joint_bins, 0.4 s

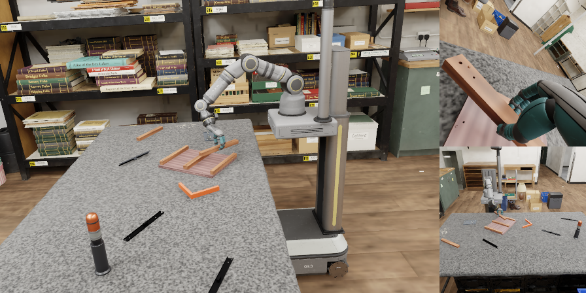R joints -11 55 1 80 -145 -68 44, 455 176 75, 1 0 -100, -61 79 0, 21, tips 13 23 105, 18 56 105, 4 56 105. Torso joints 572. Base. Camera 440 1897 743, 1 -93 -36, -100 2 -6

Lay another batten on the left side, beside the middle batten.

94 151 107 85 128 93 110 19 128 128 128 128 128 128 128 128 128 128 128 128 128
